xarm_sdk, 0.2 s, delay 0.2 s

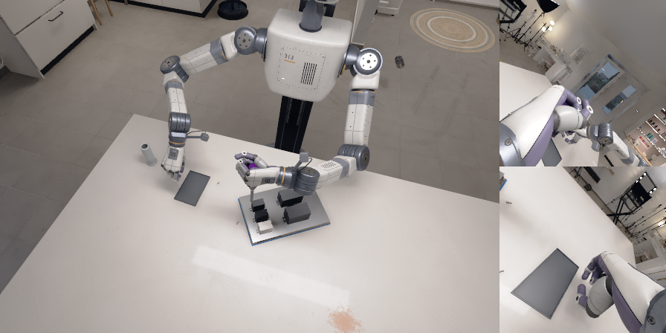R 550 -350 832, -1 -5 -100, 100 7 -1, 2, tips 17 34 107, 18 59 108, 7 43 72, -10 40 63, -22 40 56. L 565 -97 1089, -48 -88 0, -87 48 -13, 0, tips 36 -65 102, 20 -37 69, 6 -35 70, -9 -30 67, -21 -28 67. Base. Camera 1045 80 1784, -54 -16 -83, -30 95 2
right.set_servo_cartesian([550.2, -349.6, 832.3, -179.4, 3.0, 93.9])
right.set_gripper_position(18)
right.move_thumb(17.4, 34.1, 106.8)
right.move_index(18.2, 59.4, 107.6)
right.move_middle(6.5, 43.0, 71.9)
right.move_ring(-9.7, 39.6, 62.5)
right.move_little(-22.0, 40.1, 56.2)
left.set_servo_cartesian([564.9, -97.3, 1089.4, -89.8, -82.4, 151.1])
left.set_gripper_position(0)
left.move_thumb(36.0, -65.2, 102.0)
left.move_index(19.9, -36.7, 69.4)
left.move_middle(5.5, -34.9, 69.8)
left.move_ring(-8.8, -29.6, 67.4)
left.move_little(-21.1, -28.0, 66.7)
base.move(0.0, 0.0, 0.0)

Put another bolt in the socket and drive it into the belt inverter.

right.set_servo_cartesian([545.8, -334.7, 861.4, -168.9, 6.7, 117.0])
right.set_gripper_position(34)
right.move_thumb(17.1, 33.1, 107.1)
right.move_index(17.5, 60.2, 107.4)
right.move_middle(6.5, 43.8, 73.7)
right.move_ring(-9.7, 40.6, 66.5)
right.move_little(-21.1, 39.1, 59.2)
left.set_servo_cartesian([527.9, -19.8, 1093.1, -91.8, -82.7, 152.7])
left.move_thumb(33.8, -68.6, 100.2)
left.move_index(20.7, -43.7, 56.4)
left.move_middle(5.5, -42.9, 56.9)
left.move_ring(-9.9, -42.3, 50.0)
left.move_little(-22.9, -41.0, 47.2)
